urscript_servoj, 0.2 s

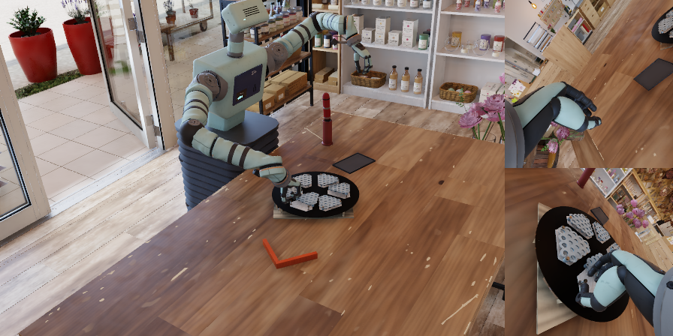R joints 63 73 -64 78 141 -67 -53, 543 -330 40, 0 -3 -100, 25 97 -3, 8, tips 15 25 90, 15 55 91, 5 37 60. L joints 58 106 -28 121 115 -76 55, 469 332 296, 0 1 -100, -98 18 0, 10, tips 13 -27 105, 18 -51 105, 3 -50 105. Torso joints 185. Base. Camera 1396 -1573 1007, -55 68 -48, 80 60 -7
servoj([1.1008, 1.2747, -1.1166, 1.3655, 2.4568, -1.1765, -0.9269]) # right
rq_move(229) # right
set_thumb([0.015, 0.025, 0.090]) # right
set_index([0.015, 0.055, 0.091]) # right
set_middle([0.005, 0.037, 0.060]) # right
servoj([1.0145, 1.8454, -0.4817, 2.1182, 2.0073, -1.3304, 0.9512]) # left
rq_move(222) # left
set_thumb([0.013, -0.027, 0.105]) # left
set_index([0.018, -0.051, 0.105]) # left
set_middle([0.003, -0.050, 0.105]) # left
set_torso([0.185])
set_base([0.000, 0.000, 0.0000])

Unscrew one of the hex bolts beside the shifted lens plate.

rq_move(230) # right
set_thumb([0.015, 0.024, 0.090]) # right
set_index([0.015, 0.054, 0.091]) # right
set_middle([0.005, 0.036, 0.062]) # right
rq_move(223) # left
set_thumb([0.013, -0.028, 0.105]) # left
set_base([0.000, 0.000, 0.0001])
